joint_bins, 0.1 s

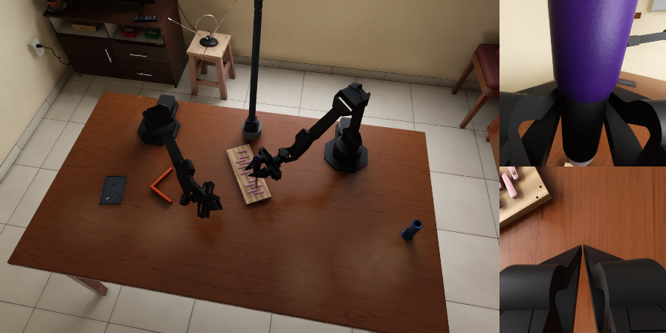R joints 36 43 60 28 67 114, 476 -54 65, -9 47 -88, 100 7 -7, 2. L joints 53 6 126 -1 -42 1, 373 57 219, 60 -80 0, -80 -60 0, 29. Camera 1114 200 1395, -54 -10 -83, -18 98 -1

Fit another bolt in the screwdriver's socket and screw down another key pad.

121 124 134 124 128 134 15 128 128 128 128 128 128 75
